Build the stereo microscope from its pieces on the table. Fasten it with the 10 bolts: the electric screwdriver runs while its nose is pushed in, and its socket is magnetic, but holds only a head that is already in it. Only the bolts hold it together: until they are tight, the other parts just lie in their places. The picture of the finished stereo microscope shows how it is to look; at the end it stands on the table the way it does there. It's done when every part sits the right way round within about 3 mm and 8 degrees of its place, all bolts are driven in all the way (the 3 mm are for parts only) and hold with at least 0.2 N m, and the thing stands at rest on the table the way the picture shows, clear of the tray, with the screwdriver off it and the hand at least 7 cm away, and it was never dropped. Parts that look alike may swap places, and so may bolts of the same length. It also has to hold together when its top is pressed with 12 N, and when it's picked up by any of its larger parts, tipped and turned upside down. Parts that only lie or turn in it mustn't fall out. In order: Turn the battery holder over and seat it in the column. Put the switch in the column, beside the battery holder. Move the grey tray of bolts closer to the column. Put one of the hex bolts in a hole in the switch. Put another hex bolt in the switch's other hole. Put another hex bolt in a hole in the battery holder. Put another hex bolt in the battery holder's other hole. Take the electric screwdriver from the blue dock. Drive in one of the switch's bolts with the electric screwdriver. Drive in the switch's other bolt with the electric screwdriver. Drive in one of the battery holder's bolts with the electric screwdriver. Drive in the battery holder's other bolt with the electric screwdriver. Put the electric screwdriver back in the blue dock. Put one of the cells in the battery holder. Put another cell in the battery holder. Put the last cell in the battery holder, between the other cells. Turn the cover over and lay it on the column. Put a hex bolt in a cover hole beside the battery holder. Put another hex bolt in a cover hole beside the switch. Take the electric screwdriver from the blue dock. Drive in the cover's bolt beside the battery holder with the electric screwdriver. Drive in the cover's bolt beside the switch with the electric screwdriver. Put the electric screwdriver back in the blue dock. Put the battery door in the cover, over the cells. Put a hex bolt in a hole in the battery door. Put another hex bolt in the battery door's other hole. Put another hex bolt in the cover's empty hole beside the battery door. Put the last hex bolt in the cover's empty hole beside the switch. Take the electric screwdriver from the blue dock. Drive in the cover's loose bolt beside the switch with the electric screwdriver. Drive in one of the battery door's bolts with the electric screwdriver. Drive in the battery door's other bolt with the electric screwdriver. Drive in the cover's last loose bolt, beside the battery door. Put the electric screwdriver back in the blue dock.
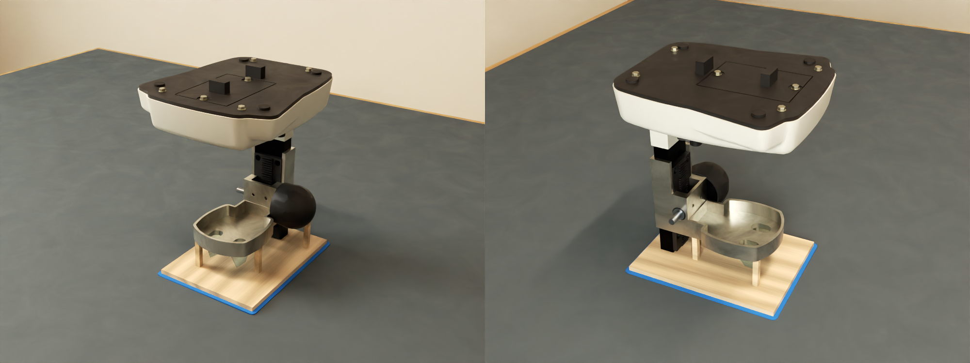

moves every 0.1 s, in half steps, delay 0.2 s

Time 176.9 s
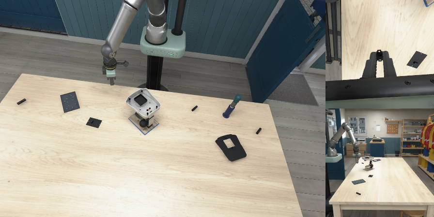C555 R443715440496600497531498405012e490591483

R536460471501430506500
R537462469504430507500
R539464468504430507500
R541466467502430508500
R542466468502428508500
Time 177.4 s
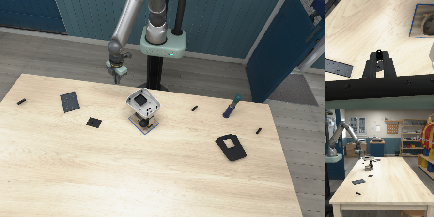C555 R453704432492600495584504446012e493585490

R543468467505428509500
R545472466505430509500
R545474466505428509500
R544474464503428510500
R547476465506428510500
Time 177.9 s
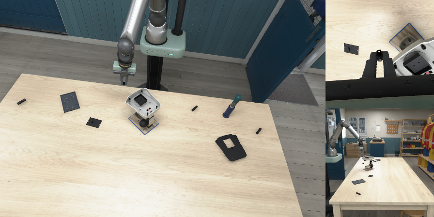C555 R466695421488599492597513520012e496582494

R548478464506428510500
R547480462506428510500
R546484461506428510500
R549488461507428512500
R549494461507428512500
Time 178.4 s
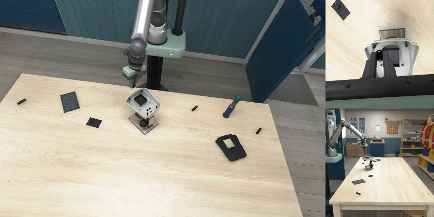C555 R479689411485598489560518578012e497582493

R547498462507428512500
R546504463507428512500
R547514465507430512500
R542524468508430514500
R535536472508430514500
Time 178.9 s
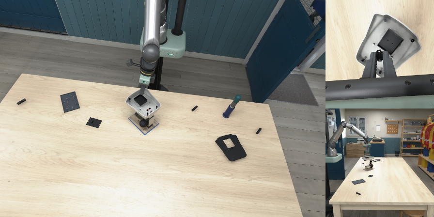C555 R491688401482597485500515599012e498585489

R529546478508430514500
R519554484508434514500
R511556491506444510500e501524471
R504552495504464507500
R503542498502480503500
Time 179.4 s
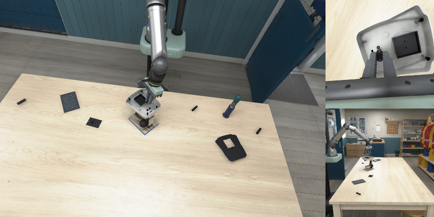C555 R499702395481596481435502576012e498593478

R502530499501492502500
R500518500
hold
hold
R500500500
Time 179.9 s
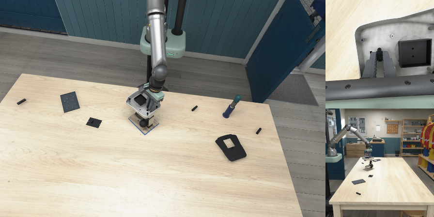C555 R500709394481596480429500570012e498596475

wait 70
R500504500500498500500
R500508500
R500510500502498499500
R501510502
R501508502
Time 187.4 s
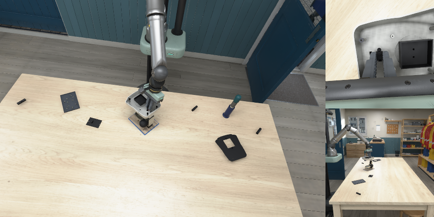C555 R500710394481596480428500569012e498597475

R503504501
R503502501
R502500503502500499500
R501500502506500494500
R501500502509500492500
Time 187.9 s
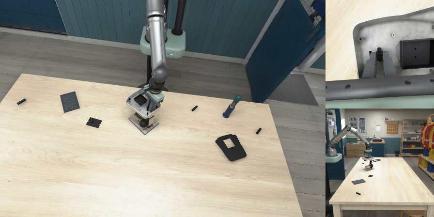C555 R500712394481596481428500569012e498598474

R501502502511500491500
R501502502512500488500
R499502503512500488500
R499502503512500488500
R501504502512500488500
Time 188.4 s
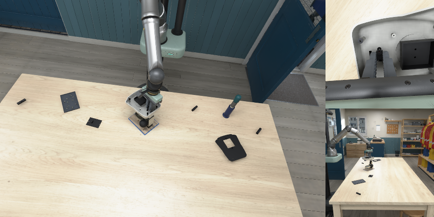C555 R500712394490599489428500569012e493600472

R501506502512500488500
R501506502509500492500
R499506503506500494500
hold
R501504502
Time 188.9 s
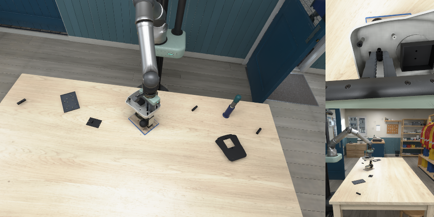C555 R500713394498600499428500569012e487605469

hold
hold
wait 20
R501502502500500500515
R501502502500500500508
hold
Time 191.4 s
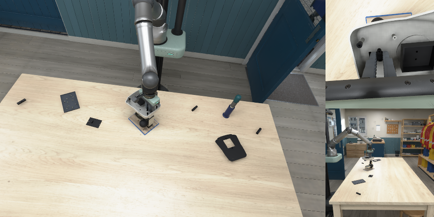C555 R500714394499600499428500569027e486606469

R497500499
hold
hold
hold
hold
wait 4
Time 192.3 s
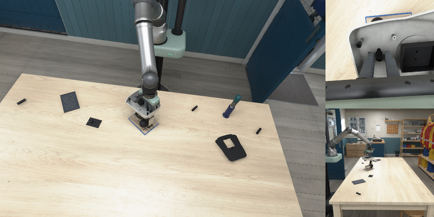C555 R500714394499600499428500569020e486606469

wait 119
R500498500
R500496500
R500490500
R500482500
R500472500
R500462500
R500448500
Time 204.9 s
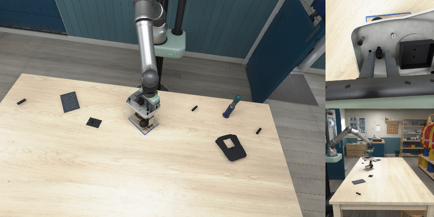C555 R500710394499600499428500569020e486604471

R500438500
R500448500
R500470500
R499486498
hold
